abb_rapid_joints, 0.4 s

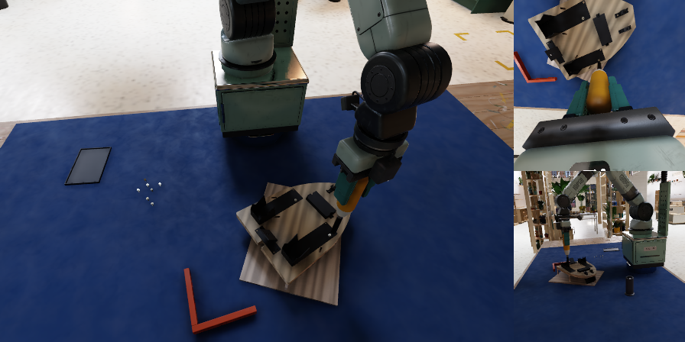R joints -13 34 2 100 -2 46 1, 478 94 240, 1 0 -100, -25 97 0, 35. Camera 740 -129 633, -65 12 -75, 16 99 2
MoveAbsJ [-13.0,33.9,2.1,100.4,-1.7,45.6,1.3], vmax, fine, tool0;
g_MoveTo 34.8;

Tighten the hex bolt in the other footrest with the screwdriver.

MoveAbsJ [-13.0,33.8,2.1,101.1,-1.6,44.8,1.4], vmax, fine, tool0;
g_MoveTo 0.3;
